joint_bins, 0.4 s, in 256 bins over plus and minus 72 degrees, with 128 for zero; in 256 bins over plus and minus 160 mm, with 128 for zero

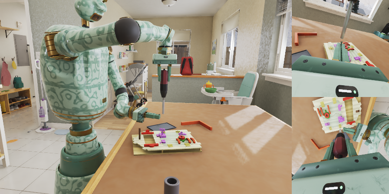R joints 105 19 -90 90 135 -113 3, 484 -49 307, 0 1 -100, -96 -27 0, 34. L joints 27 10 -79 93 -43 -79 -66, 455 -43 108, 98 -17 -7, -17 -98 0, 2. Torso joints 338. Base. Camera 536 -992 410, -15 97 -20, 99 15 0

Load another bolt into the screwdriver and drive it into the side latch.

128 128 128 128 128 128 128 57 128 127 128 127 128 128 128 0 128 128 128 128
